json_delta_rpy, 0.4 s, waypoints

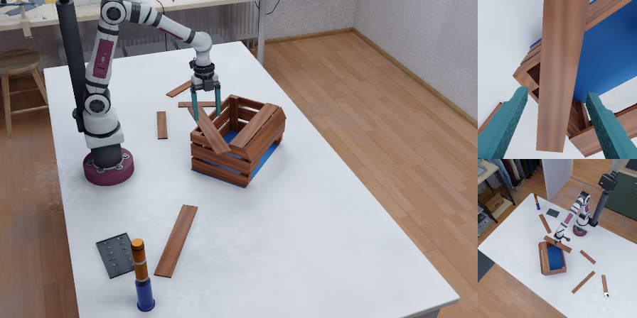R 337 -81 214, 1 -14 -99, 100 5 0, 66. Camera -82 -1475 1144, 28 74 -61, 94 -35 2

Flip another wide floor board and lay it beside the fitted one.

{"arm": {"position": {"x": 0.2, "y": -2.4, "z": -15.7}, "rotation": {"roll": 7.8, "pitch": 0.5, "yaw": 0.0}}}
